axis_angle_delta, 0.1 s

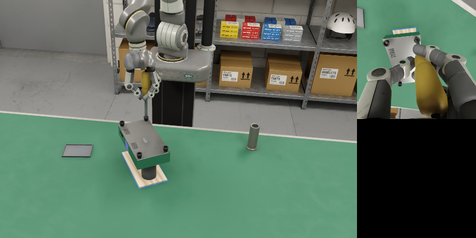R 477 -52 272, 5 10 -99, -37 93 8, 18, tips 0 -12 175, 30 2 173, 0 30 179, -30 1 173. Base. Camera 1739 199 1031, -82 -8 -56, -11 99 3

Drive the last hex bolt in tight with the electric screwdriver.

position: -0.1 0.0 -0.5; rotation: 0.41 0.23 -0.88 0.2; gripper: 0.3; thumb: 0.0 1.8 -0.8; index: 0.0 0.5 0.3; middle: 0.0 -3.5 -1.4; ring: 0.0 0.1 0.0
base: 0.0 0.0 0.0
